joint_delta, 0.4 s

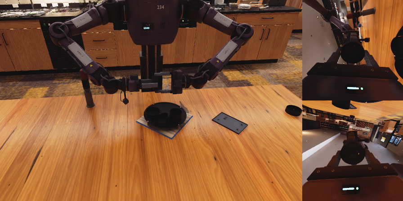R joints 66 58 -110 104 14 45 44, 416 -27 965, 0 100 0, -96 0 -27, 72. L joints 55 55 -95 105 4 39 128, 415 -14 965, 1 -100 0, 27 0 -96, 72. Torso joints 739. Base. Camera 1248 -107 1420, -83 6 -55, 8 100 -1

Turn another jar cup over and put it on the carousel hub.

R500500500500500500500520 L500500500500500500500490 B500500500
